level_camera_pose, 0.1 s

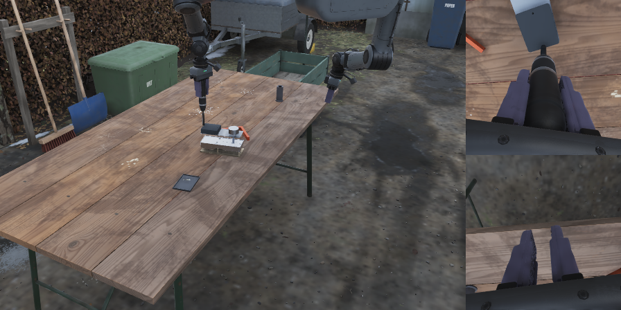R 478 791 2015, -17 98 6, -36 0 -93, 20. L -135 692 1834, 1 100 0, -67 0 -74, 33. Base. Camera 975, 0 48 88, 100 0 0
R620698754483598506464500407020 L466673709501600500433500426033 B500500500

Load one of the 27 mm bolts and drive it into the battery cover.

L466673709500600501432501426000
